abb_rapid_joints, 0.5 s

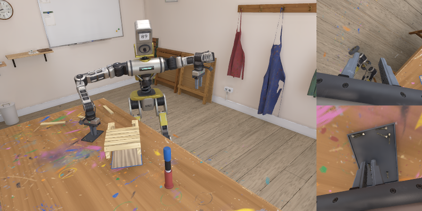R joints 68 77 -91 92 -96 68 -133, 391 -449 26, 0 0 -100, -51 -86 0, 12. L joints 115 71 -97 111 -76 103 -96, 380 332 283, 0 0 -100, 69 -72 0, 46. Torso joints 384. Base. Camera 1863 -213 868, -90 15 -42, 19 98 -6
T_ROB_R: MoveAbsJ [68.2,76.8,-91.1,92.2,-96.1,67.9,-132.7], vmax, fine, tool0;
T_ROB_R: g_MoveTo 11.6;
T_ROB_L: MoveAbsJ [114.7,71.5,-96.9,110.8,-76.4,102.6,-95.7], vmax, fine, tool0;
T_ROB_L: g_MoveTo 45.9;
Set_torso [384.4];
Set_base [0.0,0.0,0.0];

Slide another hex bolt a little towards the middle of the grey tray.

T_ROB_R: MoveAbsJ [68.9,74.3,-88.7,77.0,-91.3,70.3,-146.5], vmax, fine, tool0;
T_ROB_R: g_MoveTo 0.0;
